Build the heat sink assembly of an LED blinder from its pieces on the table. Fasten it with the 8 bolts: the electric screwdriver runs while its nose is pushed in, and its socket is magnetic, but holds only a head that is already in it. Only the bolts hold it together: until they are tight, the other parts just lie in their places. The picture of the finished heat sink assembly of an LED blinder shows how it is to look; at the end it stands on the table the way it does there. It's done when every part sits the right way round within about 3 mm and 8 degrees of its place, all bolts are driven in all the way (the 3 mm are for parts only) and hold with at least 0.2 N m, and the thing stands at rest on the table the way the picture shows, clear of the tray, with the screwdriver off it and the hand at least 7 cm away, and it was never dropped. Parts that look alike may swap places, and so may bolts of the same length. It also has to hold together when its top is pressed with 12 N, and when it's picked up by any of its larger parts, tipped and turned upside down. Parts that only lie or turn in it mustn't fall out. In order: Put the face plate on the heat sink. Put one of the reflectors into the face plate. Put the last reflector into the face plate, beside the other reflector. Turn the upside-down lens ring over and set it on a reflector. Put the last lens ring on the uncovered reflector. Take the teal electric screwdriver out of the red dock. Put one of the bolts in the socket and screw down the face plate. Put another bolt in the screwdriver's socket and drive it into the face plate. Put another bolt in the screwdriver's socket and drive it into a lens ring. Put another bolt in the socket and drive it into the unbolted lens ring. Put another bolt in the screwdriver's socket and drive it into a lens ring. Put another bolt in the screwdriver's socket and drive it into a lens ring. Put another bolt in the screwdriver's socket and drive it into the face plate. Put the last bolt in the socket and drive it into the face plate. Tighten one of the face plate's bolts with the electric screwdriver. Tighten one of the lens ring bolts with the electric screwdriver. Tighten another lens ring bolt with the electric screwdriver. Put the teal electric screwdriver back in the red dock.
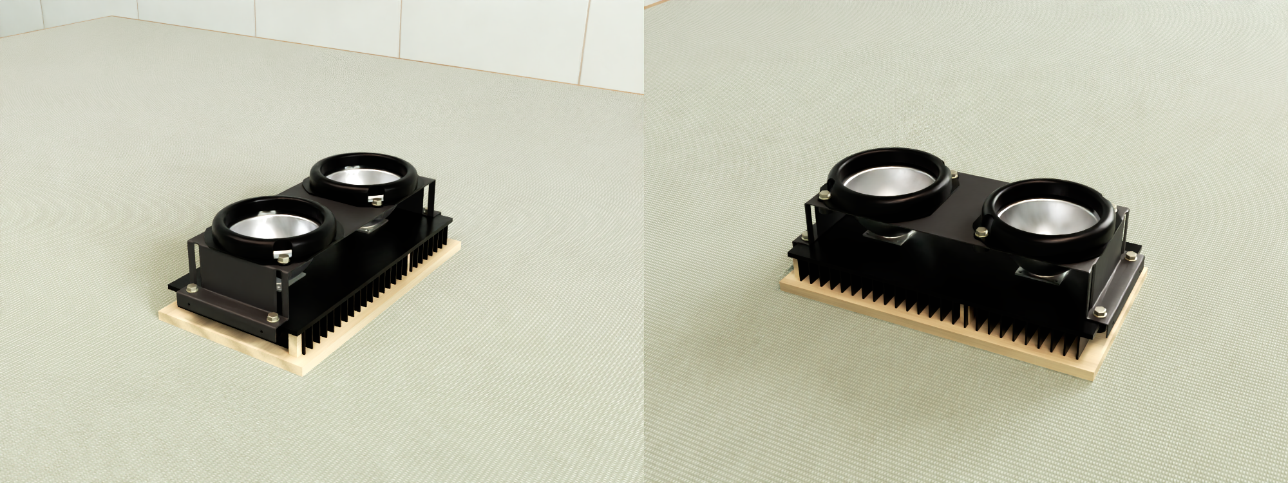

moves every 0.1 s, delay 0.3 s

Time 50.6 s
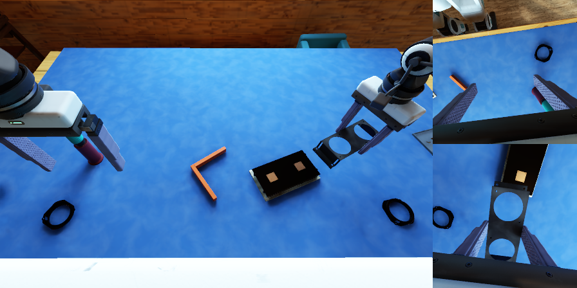C556 R591626332500600501454499589072e622547266 L430596299500600500400500499128e367529263 E500556

R456501486499503500500
R455501486
R457504487500502501500
R461509488500503501500
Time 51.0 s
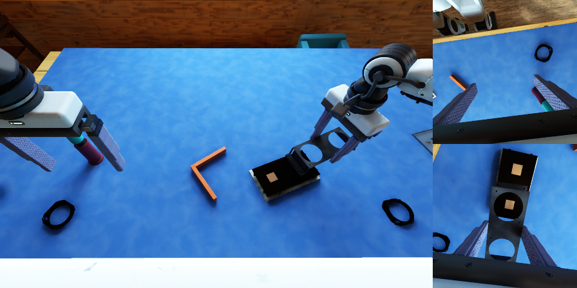C556 R568627325500600501459499591072e618549272 L430596299500600500400500499128e367529263 E500556

R474517492
R488524497500500500500
R496523500
R499516500
